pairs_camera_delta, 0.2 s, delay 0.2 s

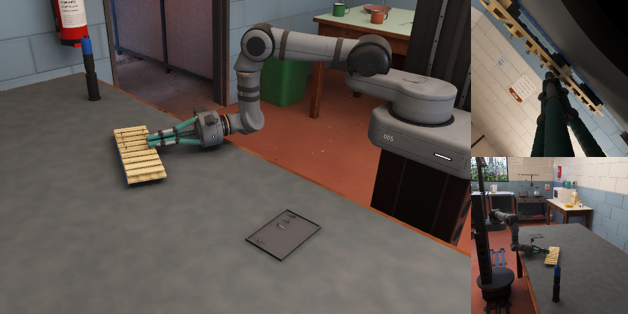R -237 -45 1225, -94 22 -27, 5 85 52, 4. Base. Camera 612, 1 -87 -49

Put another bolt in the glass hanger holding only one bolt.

grip=+15 | base forward=+0 left=+0 turn_left=+0.0
